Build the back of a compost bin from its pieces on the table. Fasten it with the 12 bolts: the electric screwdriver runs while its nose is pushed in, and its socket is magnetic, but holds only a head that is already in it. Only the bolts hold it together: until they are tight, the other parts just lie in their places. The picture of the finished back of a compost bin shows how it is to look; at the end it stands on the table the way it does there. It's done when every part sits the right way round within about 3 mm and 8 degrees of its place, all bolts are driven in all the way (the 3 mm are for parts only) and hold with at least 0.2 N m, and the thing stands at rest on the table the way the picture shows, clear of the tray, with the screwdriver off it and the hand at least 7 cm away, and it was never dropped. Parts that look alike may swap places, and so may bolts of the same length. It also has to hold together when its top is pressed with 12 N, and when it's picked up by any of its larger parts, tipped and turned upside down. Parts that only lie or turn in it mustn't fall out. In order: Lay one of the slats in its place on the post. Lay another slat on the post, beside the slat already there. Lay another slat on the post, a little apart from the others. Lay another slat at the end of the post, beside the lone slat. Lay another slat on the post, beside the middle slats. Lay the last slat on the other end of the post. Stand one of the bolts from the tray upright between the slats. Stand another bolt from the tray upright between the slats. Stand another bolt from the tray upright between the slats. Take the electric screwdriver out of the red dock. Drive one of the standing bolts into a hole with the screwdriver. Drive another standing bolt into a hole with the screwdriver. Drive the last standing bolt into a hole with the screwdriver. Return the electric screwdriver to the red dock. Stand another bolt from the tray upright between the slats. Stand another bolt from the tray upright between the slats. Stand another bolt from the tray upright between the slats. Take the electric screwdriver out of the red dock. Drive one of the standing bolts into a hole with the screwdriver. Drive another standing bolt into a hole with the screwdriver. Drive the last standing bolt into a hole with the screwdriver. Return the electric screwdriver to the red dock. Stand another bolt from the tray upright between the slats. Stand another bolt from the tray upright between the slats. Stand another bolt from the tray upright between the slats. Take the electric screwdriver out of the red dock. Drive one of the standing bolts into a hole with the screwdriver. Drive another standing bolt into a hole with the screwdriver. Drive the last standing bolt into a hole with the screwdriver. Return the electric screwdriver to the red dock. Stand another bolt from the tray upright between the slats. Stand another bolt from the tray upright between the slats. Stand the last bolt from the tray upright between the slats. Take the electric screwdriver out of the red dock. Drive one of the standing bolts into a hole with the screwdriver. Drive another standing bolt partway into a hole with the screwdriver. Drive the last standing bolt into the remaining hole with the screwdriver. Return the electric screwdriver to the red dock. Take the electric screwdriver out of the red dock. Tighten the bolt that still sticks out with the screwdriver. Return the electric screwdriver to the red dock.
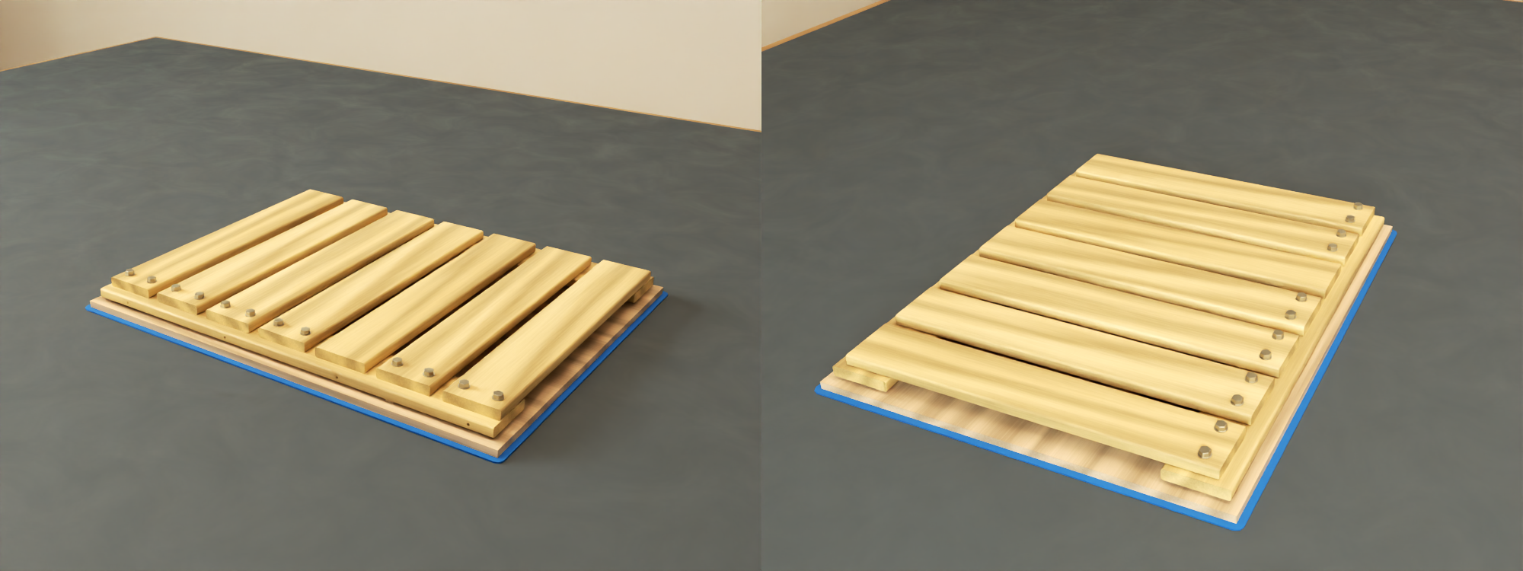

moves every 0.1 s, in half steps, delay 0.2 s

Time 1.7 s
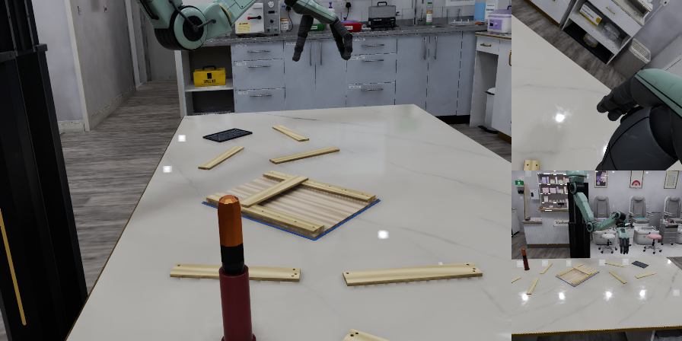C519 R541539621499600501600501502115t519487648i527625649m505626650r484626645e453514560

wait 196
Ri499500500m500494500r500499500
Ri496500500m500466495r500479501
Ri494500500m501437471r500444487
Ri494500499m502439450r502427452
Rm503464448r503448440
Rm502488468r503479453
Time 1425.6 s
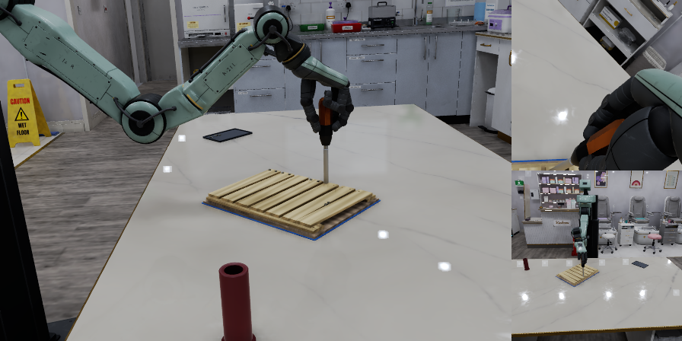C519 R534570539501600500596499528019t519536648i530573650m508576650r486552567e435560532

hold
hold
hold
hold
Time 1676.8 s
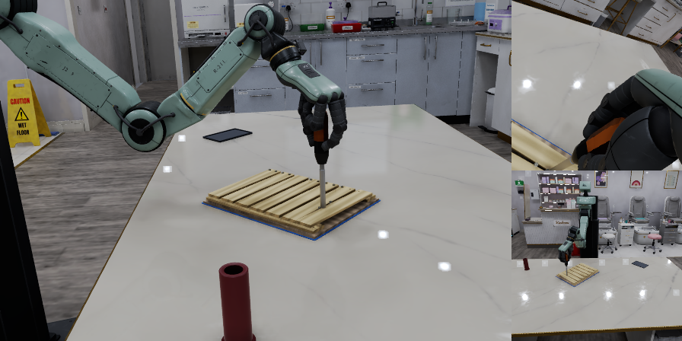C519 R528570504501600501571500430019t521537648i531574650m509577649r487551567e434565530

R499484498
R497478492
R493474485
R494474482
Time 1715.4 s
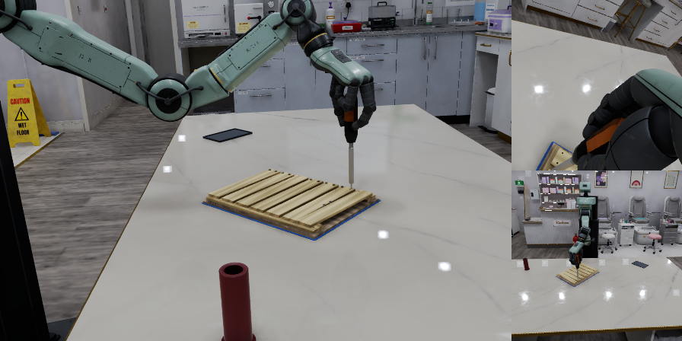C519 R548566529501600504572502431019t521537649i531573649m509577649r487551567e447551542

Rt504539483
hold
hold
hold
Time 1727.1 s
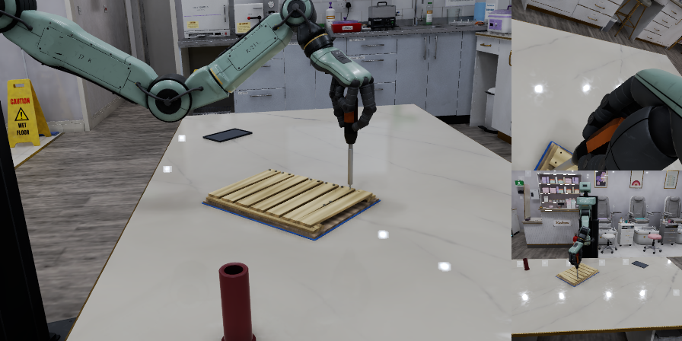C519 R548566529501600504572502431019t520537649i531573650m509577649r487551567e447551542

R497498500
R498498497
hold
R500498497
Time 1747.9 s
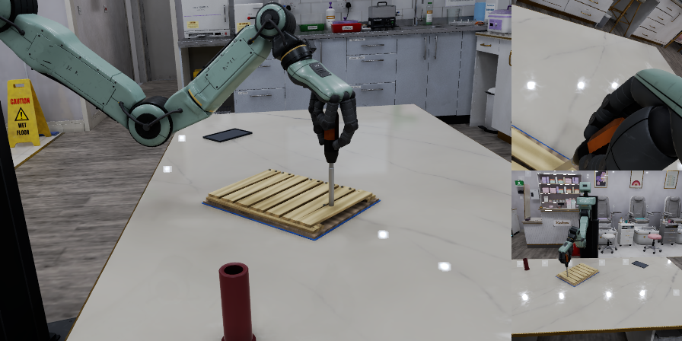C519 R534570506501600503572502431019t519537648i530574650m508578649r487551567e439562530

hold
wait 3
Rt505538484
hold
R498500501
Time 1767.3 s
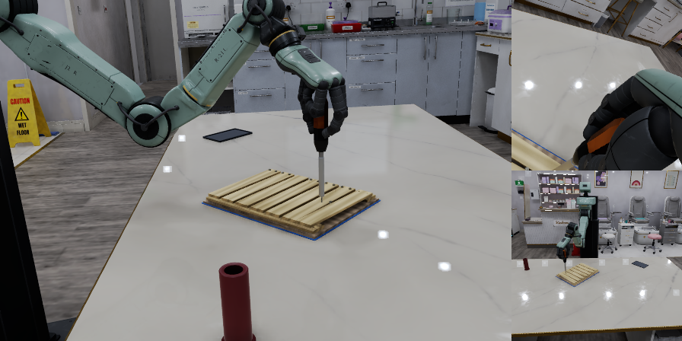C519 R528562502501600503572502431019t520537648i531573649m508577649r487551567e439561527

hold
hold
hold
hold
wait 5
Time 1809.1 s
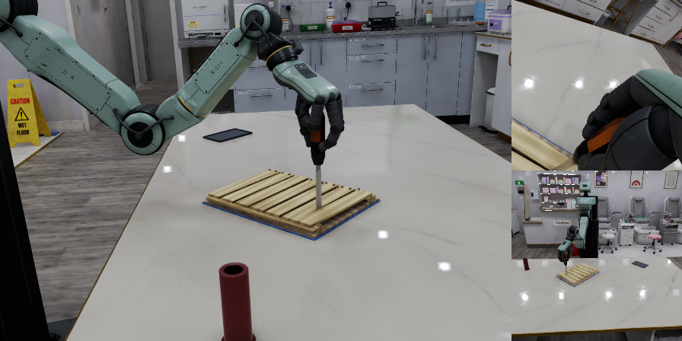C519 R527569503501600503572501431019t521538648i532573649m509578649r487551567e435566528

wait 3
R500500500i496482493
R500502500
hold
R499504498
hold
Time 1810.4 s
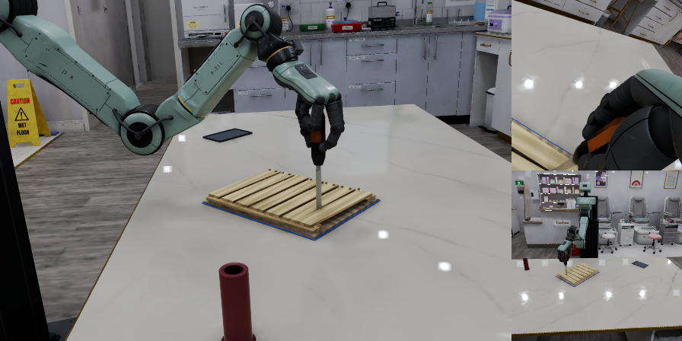C519 R527570503501600503572501431019t521538648i532573649m509578649r487551567e434566528

hold
R500508500
Rt505538484
hold
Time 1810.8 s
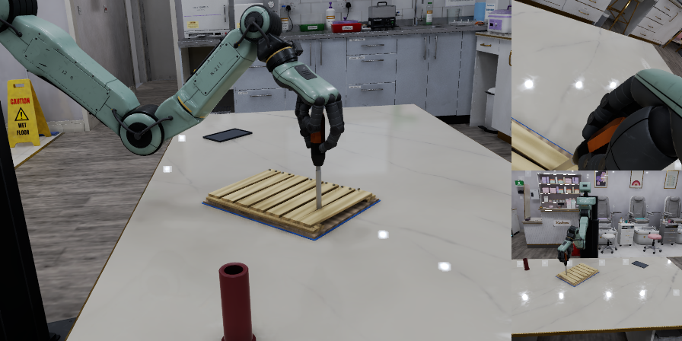C519 R527570503501600503572501431019t521538648i532573649m509578649r487551567e434566528

hold
R500504500
R500498503
R501496504
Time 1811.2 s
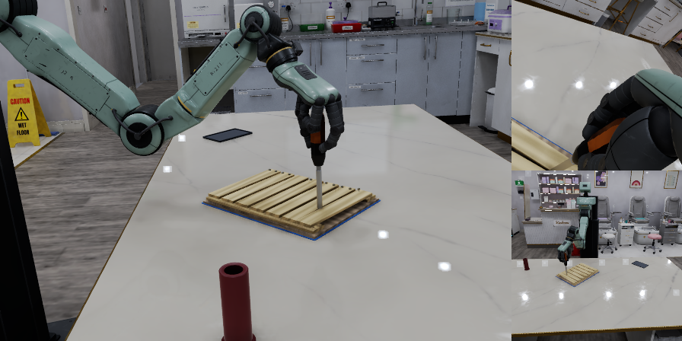C519 R527570503501600503572501431019t521538648i532573649m509578649r487551567e434566528

R505496506
R506492508
R506486508
R504478505t503538484
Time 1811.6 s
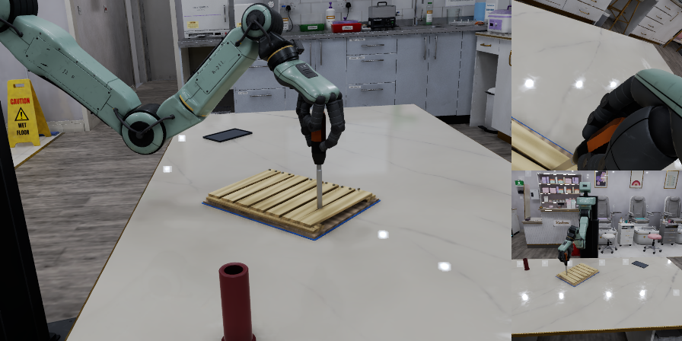C519 R528569504500600503572502431019t522538648i532573649m509577649r487551567e435565529

R503472500
R502472493
R502476486
R502482486
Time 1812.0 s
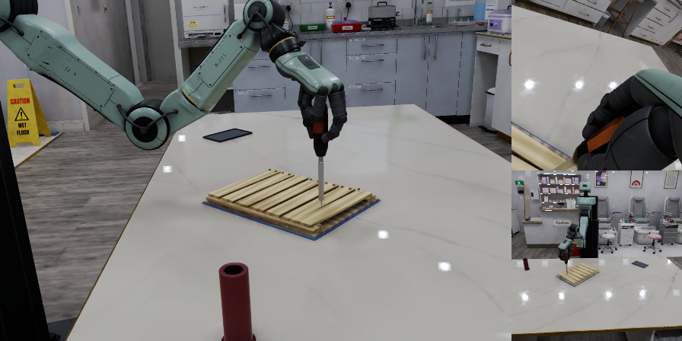C519 R528564504501600503572501431019t521538648i532573649m509577649r487551567e438562529

R501490492
hold
hold
hold
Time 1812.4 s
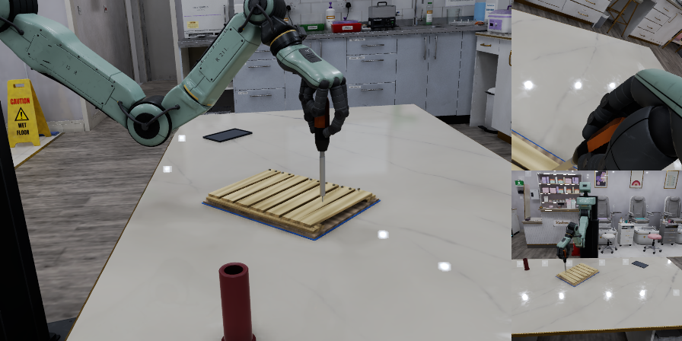C519 R529562502501600503572502431019t521538648i532573649m509577649r487551567e439561527

hold
hold
hold
hold
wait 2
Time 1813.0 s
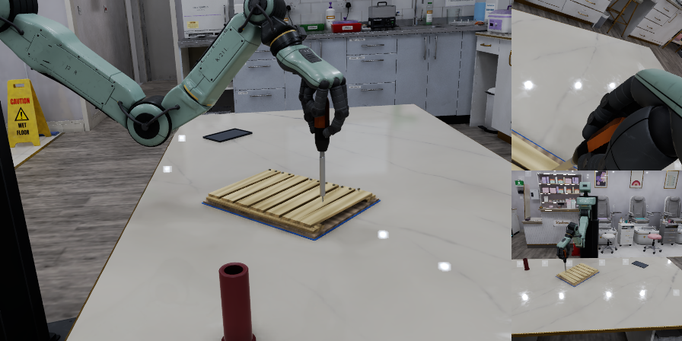C519 R529562502501600503572501431019t521538648i532573649m509577649r487551567e439561527

hold
hold
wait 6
Rt502538484
hold
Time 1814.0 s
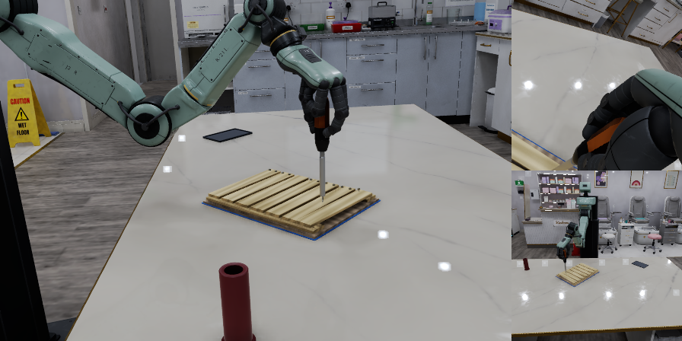C519 R529562502501600503572501431019t521538648i532573649m509577649r487551567e439561527

hold
hold
hold
hold
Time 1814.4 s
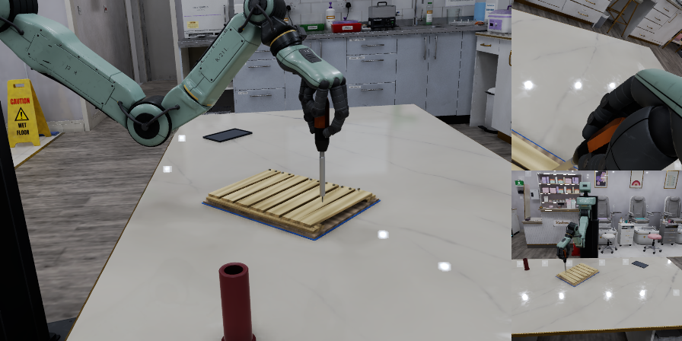C519 R529562502501600503572501431019t521538648i532573649m509578649r487551567e439561527

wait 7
Ri496481493
hold
hold
hold
Rt504538484
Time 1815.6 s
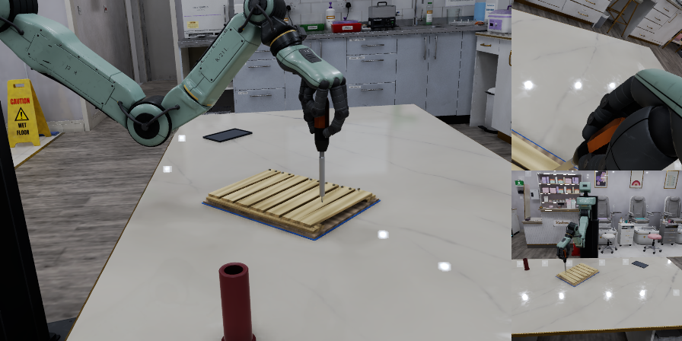C519 R529562502501600503572501431019t520537648i532572649m509578649r487551567e439561527

Rt504538483
hold
hold
hold
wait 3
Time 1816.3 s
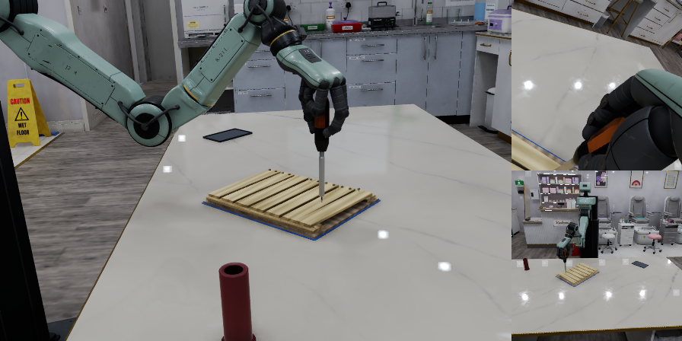C519 R529562502501600503572501431019t520537648i532573649m509578649r487551567e439561527

hold
Rt505538483
hold
R499498498
R489498488
R476496475
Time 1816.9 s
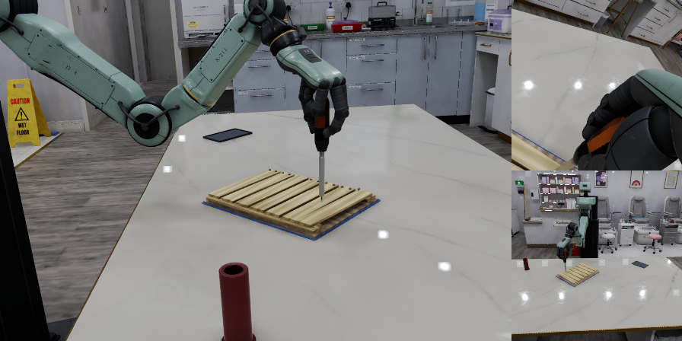C519 R529562502501600503572501431019t521538648i532573650m509578649r487551567e439561527

R464496459
R454496447
R454496442
R460498447
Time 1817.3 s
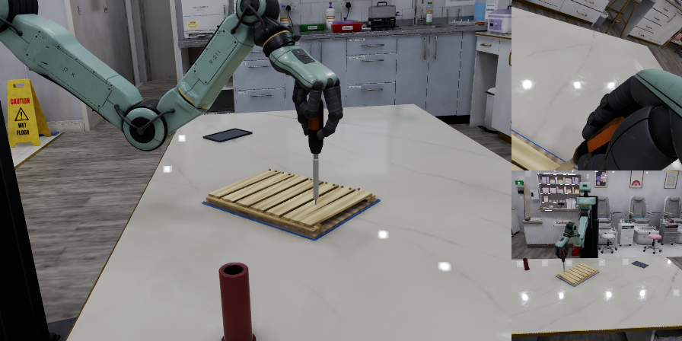C519 R523562495501600503572501431019t521538648i532573650m509577649r487551567e435564523

R473504465
R486512485
R496508498
hold
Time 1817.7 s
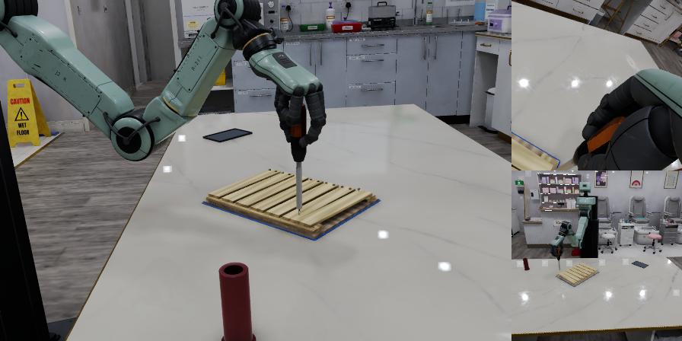C519 R515563486501600503572501431019t521538648i532573650m509578649r487551567e431567518

R500498500
Ri495481492
hold
hold
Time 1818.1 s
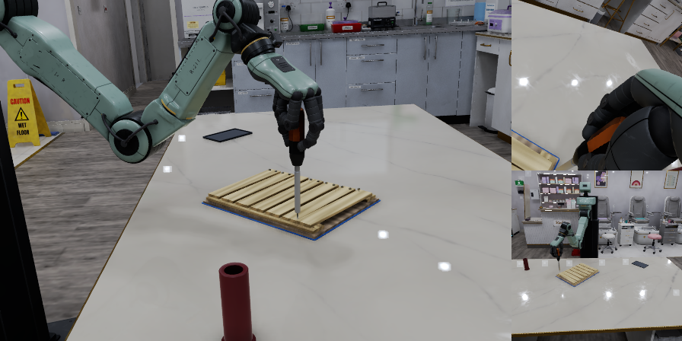C519 R515564485501600503572501431019t521538648i531573650m509577649r487551567e431567518

hold
Rt504538484
hold
hold
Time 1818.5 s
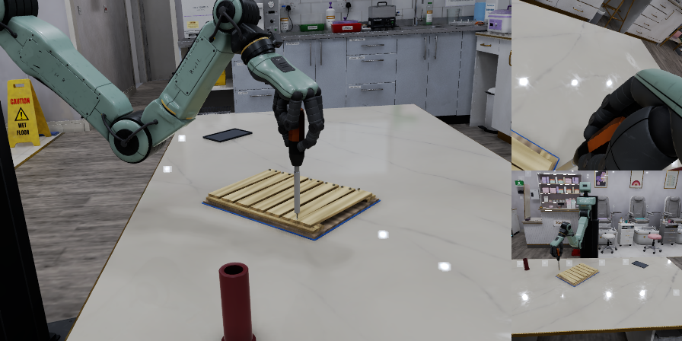C519 R515564485501600503572501431019t521538648i530574650m508577649r487551567e431567518

hold
Rt503538484
hold
hold
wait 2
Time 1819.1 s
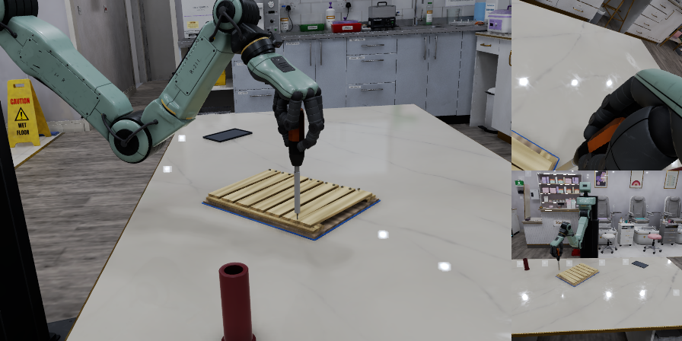C519 R515564485501600503572501431019t520537648i530573650m508577649r487551567e431567518

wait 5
Ri498481493
hold
hold
hold
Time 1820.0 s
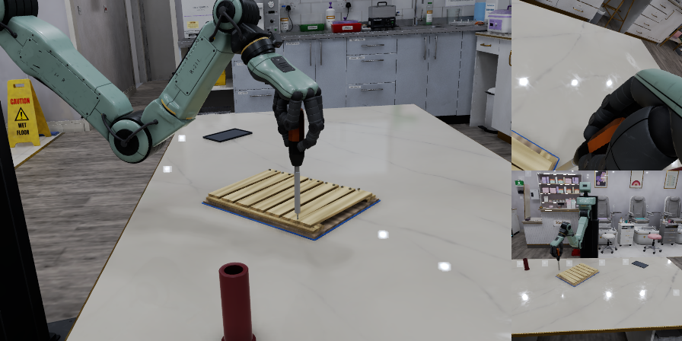C519 R515564485501600503572501431019t520537648i531573650m508577649r487551567e431567518

R500502500
R501512502
R504516505
R506512508
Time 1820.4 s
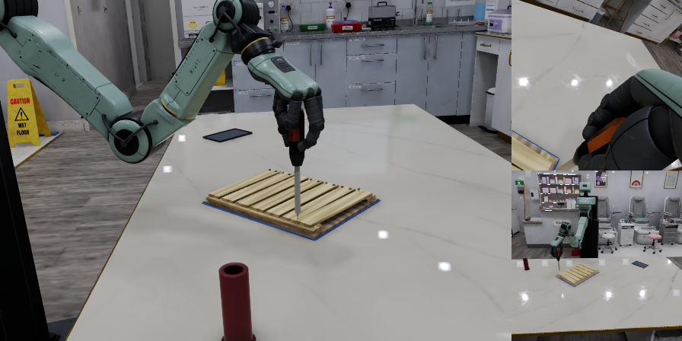C519 R515564485501600503572501431019t520537648i531573650m508578649r487551567e431568519

R510506510
R511502512
R507498510
R505494506
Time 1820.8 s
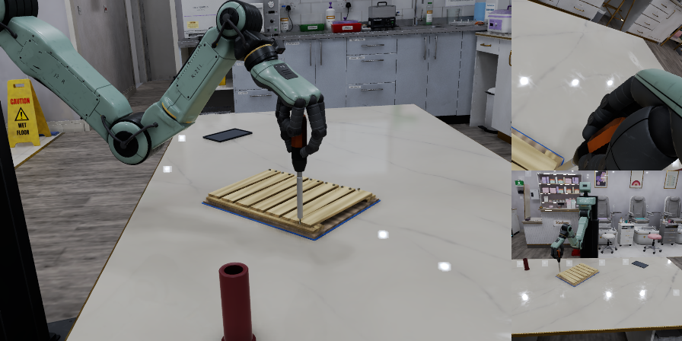C519 R517567487500600503572502431019t520537648i531573650m508578649r487551567e431568520

R502492503
R501492502
R500494500
R503496498
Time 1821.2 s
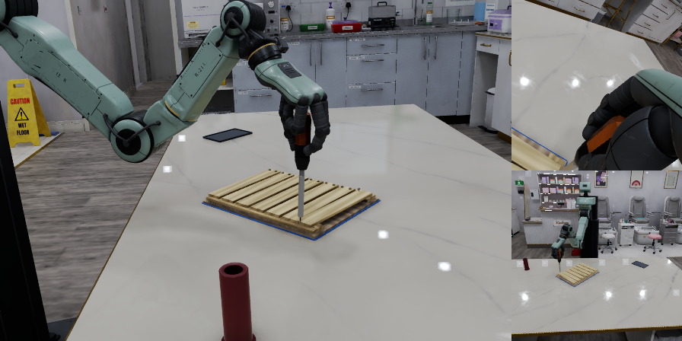C519 R518567488500600502572501431019t520537648i531573650m508578649r487551567e432567520

R505498496t504538483
R505498496i496481492
R505498496
R505500496
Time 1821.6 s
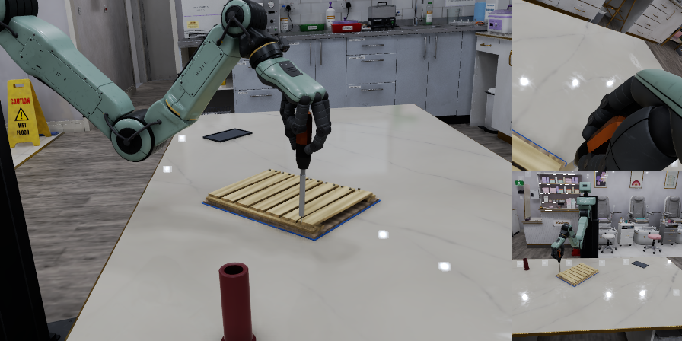C519 R519566488500600502572502431019t520537648i531573650m508578649r487551567e432567520

R505500496
R505500496m499482492
R503500498
R503500498
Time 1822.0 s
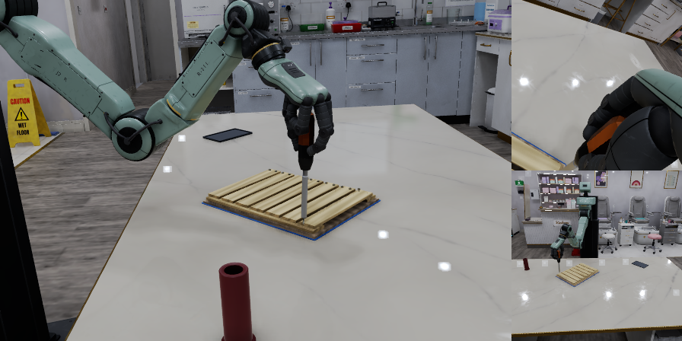C519 R520567487500600502572502431019t520537648i531573650m508577648r487551567e432566520

R505500496
R504500495
R502500496
R502500496
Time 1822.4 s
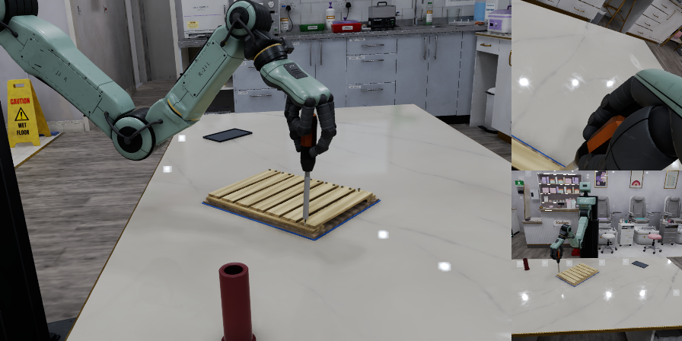C519 R521567486500600502572502431019t520537648i531573650m508577649r487551567e433566519

R500498493
R493496490
R490490490
R492478493
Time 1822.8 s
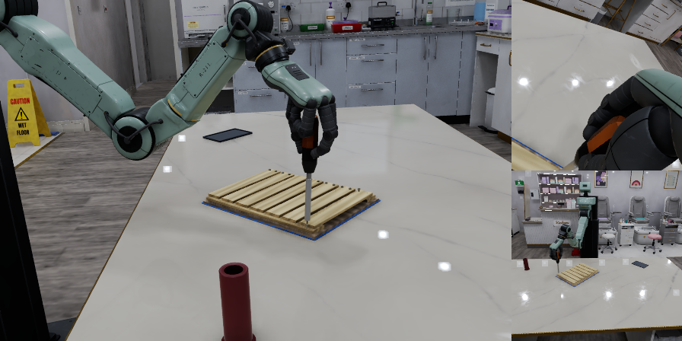C519 R521567485500600502572502431019t520537648i531573650m508577649r487551567e432566518

R500472503
R508480517
R513490530
R519492541
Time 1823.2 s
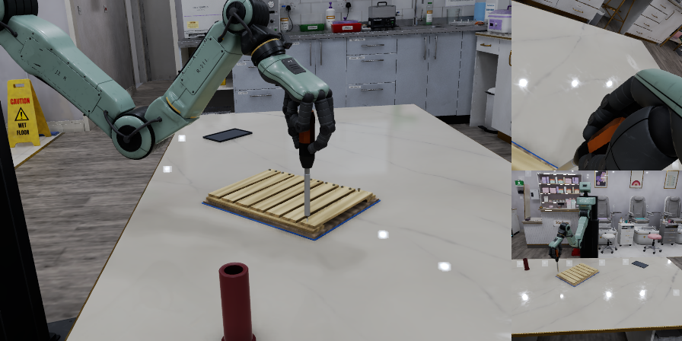C519 R520563484501600503572501431019t520537648i531573649m508577649r487551567e434564518

R520494543
R517496539
R513496530
R507496515
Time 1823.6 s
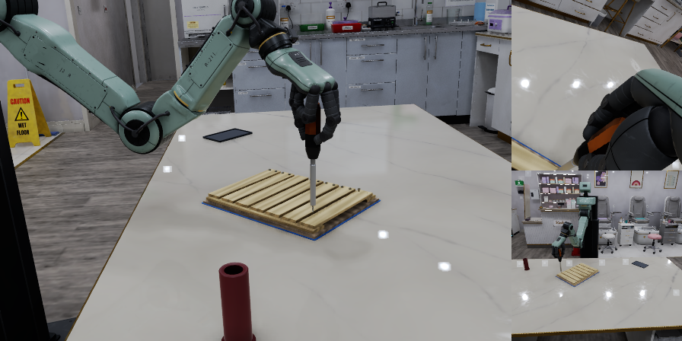C519 R524562493500600503572501431019t520537648i531573649m508577649r487551567e437563523

hold
hold
hold
hold
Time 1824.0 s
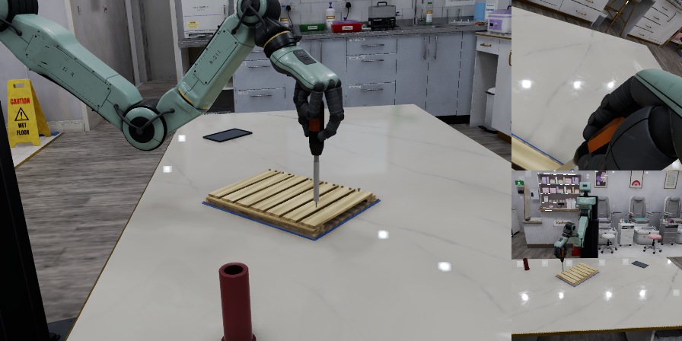C519 R526562496501600503572501431019t520537648i531573649m508577649r487551567e437562524

hold
hold
hold
hold
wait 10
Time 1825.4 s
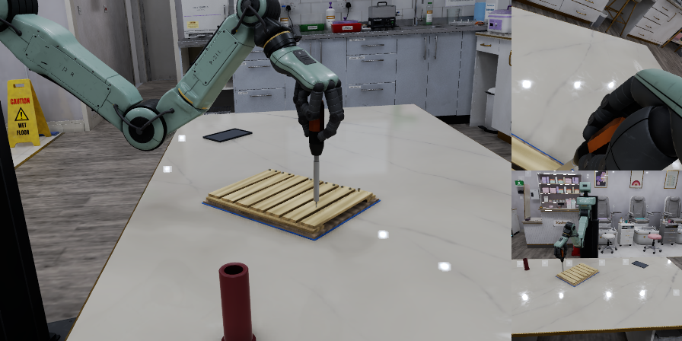C519 R526562496501600503572501431019t520537648i531573649m508577649r487551567e437562524

hold
hold
hold
hold
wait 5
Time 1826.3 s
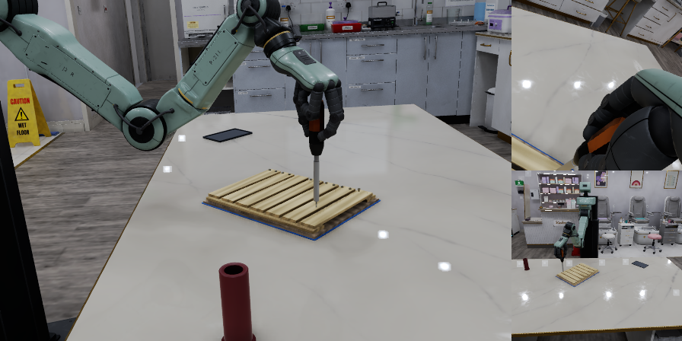C519 R526562496501600503572501431019t520537648i531573649m508577649r487551567e437562524

hold
hold
hold
hold
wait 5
